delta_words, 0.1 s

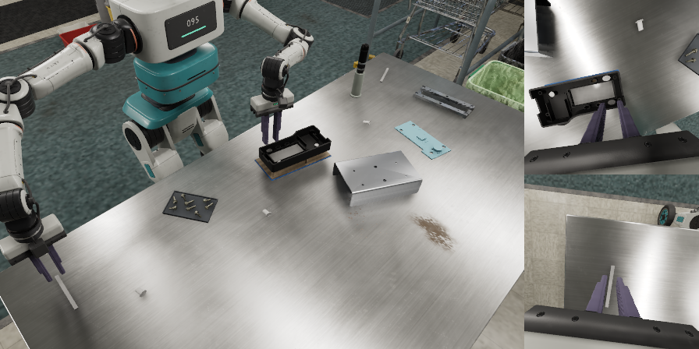R -522 930 579, 0 100 0, 75 0 66, 22. L 38 878 1059, -1 100 -1, -89 -2 -45, 27. Base. Camera 1745, 1 70 71, 100 -1 0

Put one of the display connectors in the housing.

R right 0 L up 18 tipaway 0 B500500500
